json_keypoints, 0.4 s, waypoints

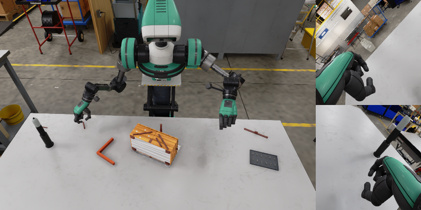R 413 -464 83, 18 6 -98, 64 -76 7, 8, tips 17 31 106, 18 63 108, 7 43 74, -10 40 66, -22 39 59. L 608 303 290, 35 -1 -94, -90 27 -34, 8, tips 17 -30 106, 18 -63 108, 6 -44 74, -10 -40 66, -22 -39 60. Base. Camera 1266 42 1053, -72 -4 -69, -5 100 -1
{"right": {"points": [392.2, -471.1, 200.9, 404.5, -453.2, 82.0, 422.2, -474.2, 83.9], "thumb": [17.5, 30.8, 105.9], "index": [18.1, 63.3, 107.8], "middle": [6.5, 43.5, 73.8], "ring": [-10.0, 40.2, 66.2], "little": [-21.6, 38.9, 59.3]}, "left": {"points": [565.8, 303.6, 402.6, 595.0, 306.5, 285.4, 620.2, 298.9, 294.8], "thumb": [17.5, -30.4, 106.2], "index": [18.0, -63.1, 108.1], "middle": [6.4, -43.6, 73.9], "ring": [-9.7, -40.3, 65.7], "little": [-21.6, -39.5, 59.5]}, "base": [0.0, 0.0, 0.000]}

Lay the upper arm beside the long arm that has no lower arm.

{"right": {"points": [350.6, -510.7, 137.1, 365.6, -486.1, 19.8, 378.0, -510.9, 19.5], "thumb": [17.5, 30.6, 105.9], "index": [18.1, 62.8, 107.7], "ring": [-10.0, 40.1, 65.9], "little": [-21.5, 38.8, 59.2]}, "left": {"points": [565.2, 308.4, 403.1, 596.1, 312.4, 286.3, 621.4, 305.1, 296.2], "thumb": [17.5, -30.5, 106.3], "index": [18.1, -62.7, 108.1], "middle": [6.3, -43.8, 73.7], "ring": [-9.7, -40.3, 65.8], "little": [-21.6, -39.5, 59.6]}}
